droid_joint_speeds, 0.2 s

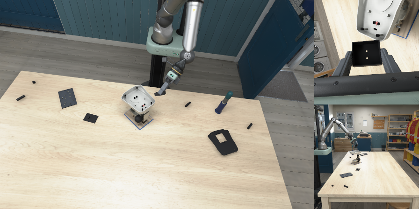R joints -35 30 -23 113 -63 29 6, 606 30 1044, 53 -46 -71, -71 22 -67, 56. Torso joints 588. Base. Camera 1216 -13 1788, -57 3 -82, -8 99 9

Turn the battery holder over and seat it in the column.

[0.24, -0.06, -0.06, 0.25, -0.59, -0.29, -0.98, 0.59, 0.000, 0.000, 0.000, 0.00]
